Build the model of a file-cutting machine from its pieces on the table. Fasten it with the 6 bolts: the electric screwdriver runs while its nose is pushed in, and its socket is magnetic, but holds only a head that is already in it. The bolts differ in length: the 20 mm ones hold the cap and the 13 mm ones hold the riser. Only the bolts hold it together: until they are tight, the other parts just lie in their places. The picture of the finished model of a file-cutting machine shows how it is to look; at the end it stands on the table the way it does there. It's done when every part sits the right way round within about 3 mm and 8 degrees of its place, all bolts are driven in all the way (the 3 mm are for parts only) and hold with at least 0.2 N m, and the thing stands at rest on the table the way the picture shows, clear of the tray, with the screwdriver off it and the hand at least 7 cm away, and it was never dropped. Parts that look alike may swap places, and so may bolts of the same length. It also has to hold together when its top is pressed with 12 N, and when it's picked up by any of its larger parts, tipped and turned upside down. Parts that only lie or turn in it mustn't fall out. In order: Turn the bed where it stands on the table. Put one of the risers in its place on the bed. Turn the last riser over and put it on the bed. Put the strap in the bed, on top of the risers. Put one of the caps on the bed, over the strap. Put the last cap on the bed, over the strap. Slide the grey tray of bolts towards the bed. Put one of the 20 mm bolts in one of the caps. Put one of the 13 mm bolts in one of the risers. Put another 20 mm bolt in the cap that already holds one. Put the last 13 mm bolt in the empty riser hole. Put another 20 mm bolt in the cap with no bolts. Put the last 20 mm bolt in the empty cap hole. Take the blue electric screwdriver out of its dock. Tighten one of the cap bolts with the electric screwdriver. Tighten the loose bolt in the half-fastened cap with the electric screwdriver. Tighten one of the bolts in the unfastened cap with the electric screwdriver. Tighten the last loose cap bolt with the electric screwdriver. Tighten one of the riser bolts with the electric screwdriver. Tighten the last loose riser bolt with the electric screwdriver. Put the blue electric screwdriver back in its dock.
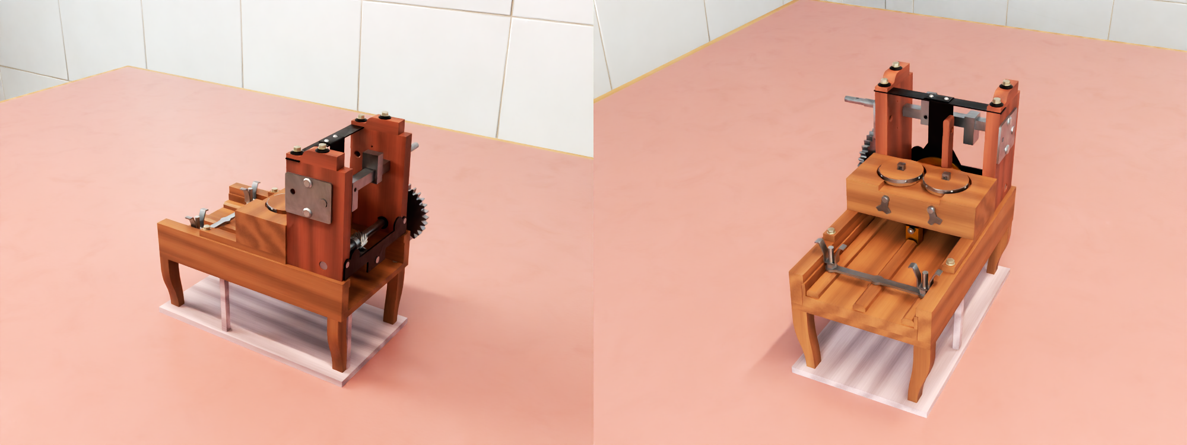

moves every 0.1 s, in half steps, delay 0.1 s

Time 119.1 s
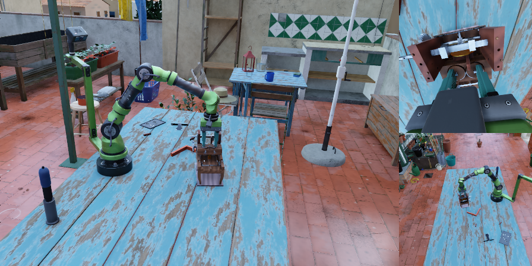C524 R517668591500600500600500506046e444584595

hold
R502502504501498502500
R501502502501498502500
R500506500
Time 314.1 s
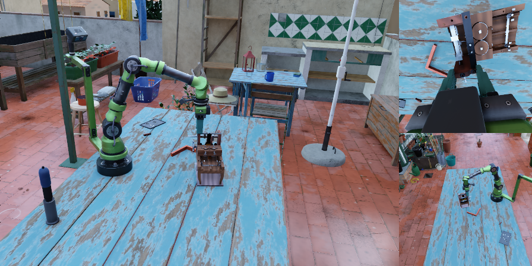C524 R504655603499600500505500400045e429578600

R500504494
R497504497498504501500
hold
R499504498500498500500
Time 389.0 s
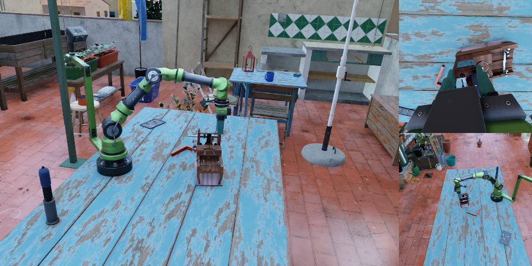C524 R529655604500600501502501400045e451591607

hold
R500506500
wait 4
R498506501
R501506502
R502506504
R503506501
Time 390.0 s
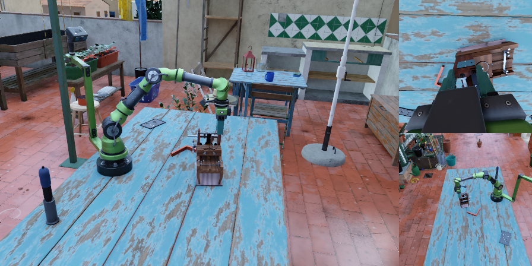C524 R529656604500600500502500400045e451591608

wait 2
R502506499
R501506497
hold
R498504496
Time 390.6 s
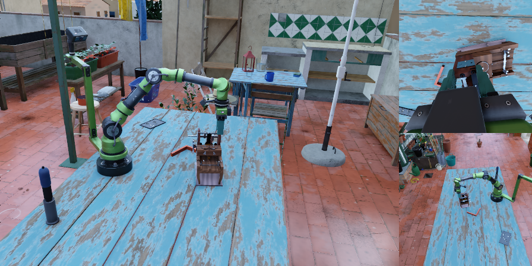C524 R529656604500600501502501400045e451591607

hold
R497506497
hold
R495506498
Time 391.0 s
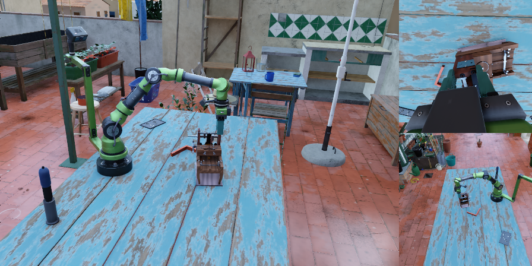C524 R529656604501600501502501400045e451591607

R496506500
R496506502
R496508502
R495508504
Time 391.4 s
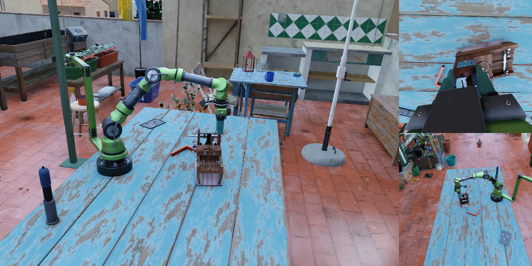C524 R529656604501600501502501400045e450591607

R498508505
hold
R500508506
R501506508
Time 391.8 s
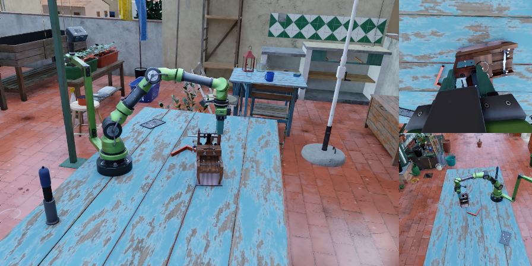C524 R529656604501600500502500400045e451591608

R502506506
R504506505
R505506507
R503506503
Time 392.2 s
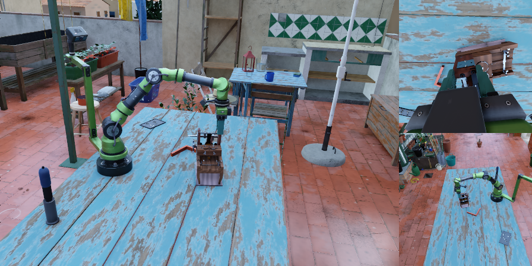C524 R529656604500600500502500400045e451591608

R501506502
R500506500
R499506498
R499504498
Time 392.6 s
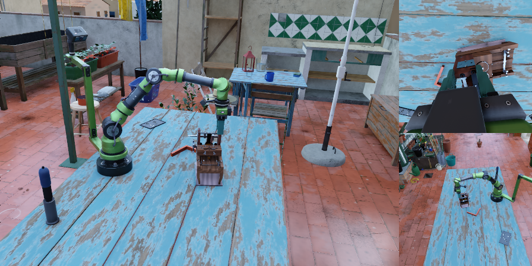C524 R529656604500600500502500400045e451591608

R498504496
hold
R498506494
hold
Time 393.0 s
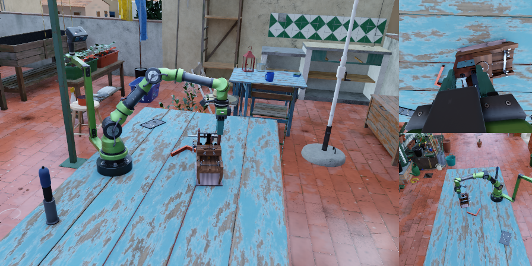C524 R529656604501600501502501400045e451591607

R496506495
R494506496
R495506498
R495508498
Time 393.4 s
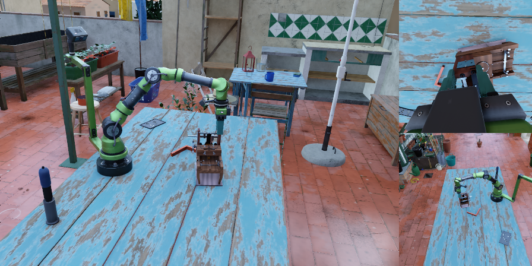C524 R529656604501600501502501400045e450590607

R496508500
R496508502
R497508503
hold
R497508503
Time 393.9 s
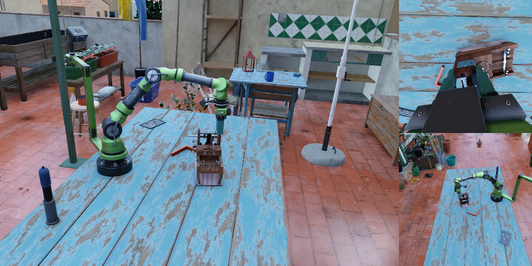C524 R529656604501600500502500400045e450591607

R500508504
hold
R499506503
R501506502
hold
R500506504
R499506503500504500500
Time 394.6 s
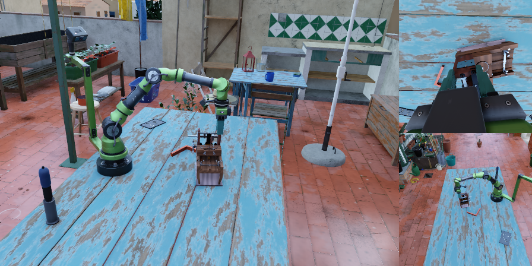C524 R529656604500600500502500400045e451591608

R501506502
R501506502501500502500
R499506503500496500500
R499506503500494500500
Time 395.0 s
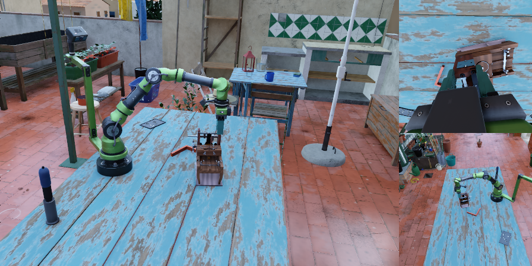C524 R529656604500600500501500400045e451591607

R501506502500500500500
R501506502500506500500
R499506503
R499506503500504500500
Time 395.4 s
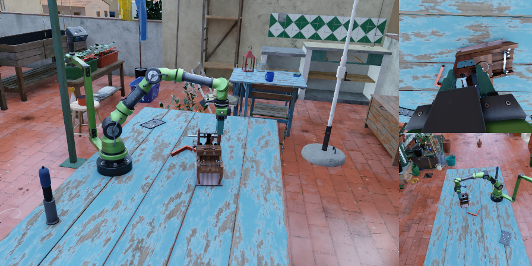C524 R529656604501600501501501400045e451591607

R502506504499500503500
R502506504499496503500
R501506502500496500500
R501506502500496500500
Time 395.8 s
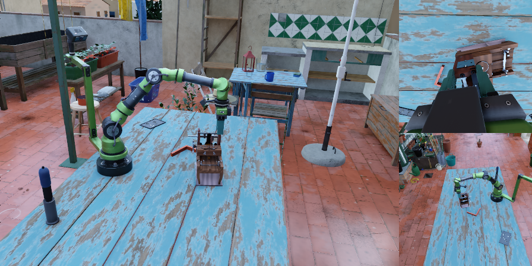C524 R529656604500600500502500400045e451591608

R502504504500500500500
R501506502500504500500
hold
R503506501500504500500
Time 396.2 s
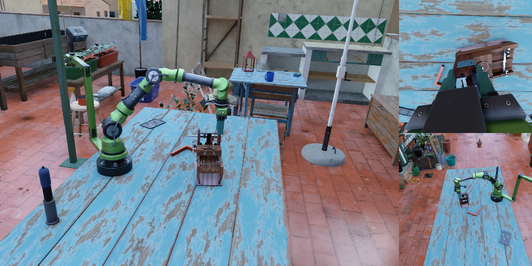C524 R529656604500600500502500400045e451591607

R502506499
R500506500500498500500
R500504500499496498500
R499504498499496498500
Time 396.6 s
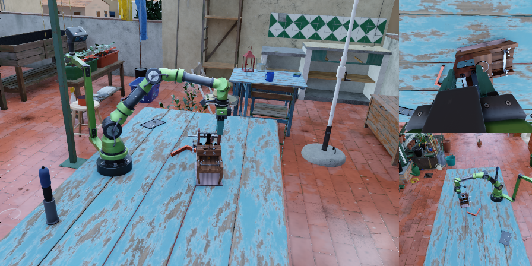C524 R529656604500600501502501400045e451591607

R497506499
R498506501498502501500
R498506501499504503500
hold
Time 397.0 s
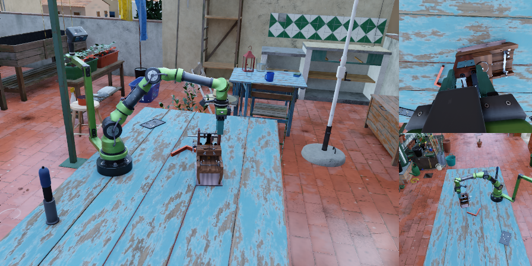C524 R529656604501600500502500400045e451591607

R498506501500504500500
R499506503
R499506503499500503500
R500506504499496503500
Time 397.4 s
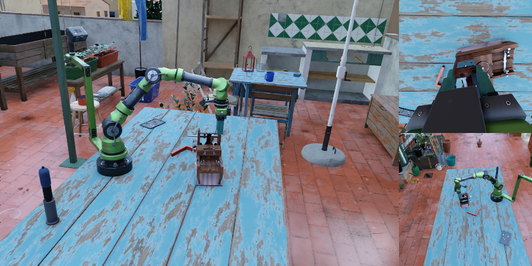C524 R529656604501600501501501400045e451591607

R502506504500494500500
R502508504500498500500
R503506503500504500500
R503506501
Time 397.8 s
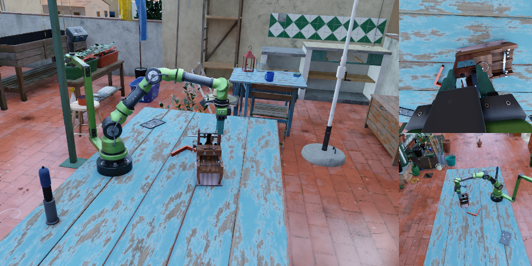C524 R529656604500600500503500400045e451591607

R501506502500504500500
R500506500500502500500
R501506497500496500500
R501506497500494500500
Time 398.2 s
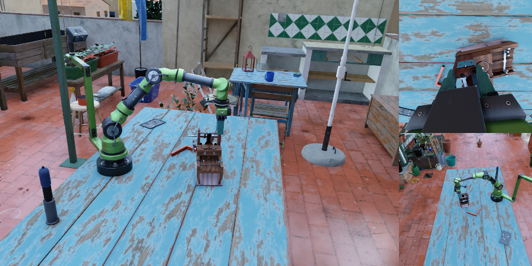C524 R529656604500600501502501400045e451591607

R499504498
R498504496497502499500
R498506496498504501500
hold
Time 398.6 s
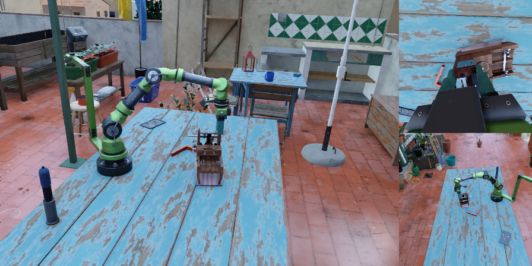C524 R529656604501600501502501400045e451591607

R496506495498504501500
R495506498
hold
R497506499499496503500
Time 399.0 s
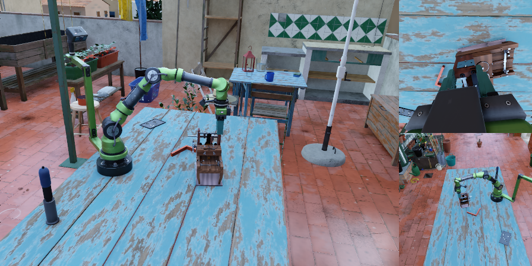C524 R529656604501600501501501400045e451591607

R496508500499494503500
R496508502499498503500
R494508502499504503500
R497506503
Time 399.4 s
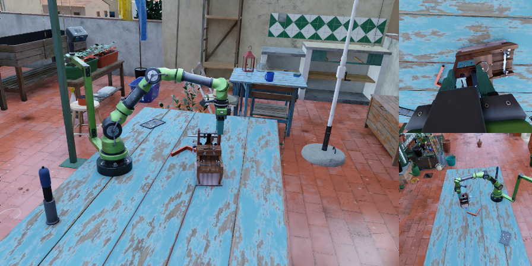C524 R529656604501600501503501400045e451591607

R498508505
R498508505499504503500
R500506506
R500506506501498502500
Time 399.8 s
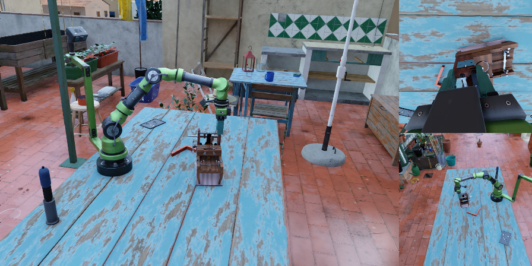C524 R529656604500600500501500400045e451591607

R502506506500496500500
R505506507500496500500
R504506505
R502506504502500499500
